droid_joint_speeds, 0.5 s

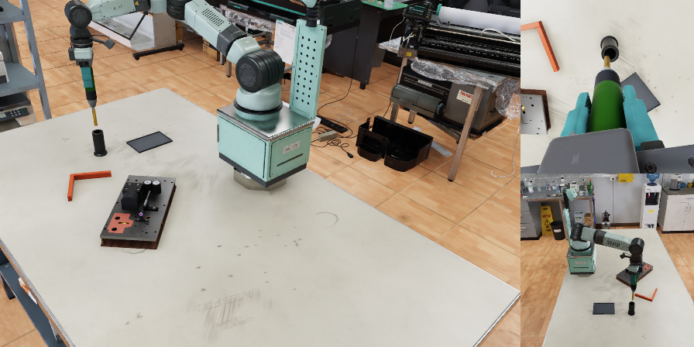R joints 84 62 72 75 122 -81 -167, 370 -473 286, 0 0 -100, -49 -87 0, 34. Camera 1001 1020 933, -59 -60 -54, -74 68 5

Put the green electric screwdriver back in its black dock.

[0.00, 0.17, -0.13, 0.09, -0.14, 0.22, 0.07, 0.73]
